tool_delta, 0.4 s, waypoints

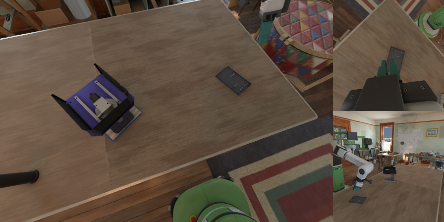R 382 340 440, 22 86 -46, -37 -36 -86, 12. Base. Head -20 68. Camera 506, 0 93 37, 100 0 0

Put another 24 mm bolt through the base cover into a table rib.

R472508536496459453500 B500500500 E499500
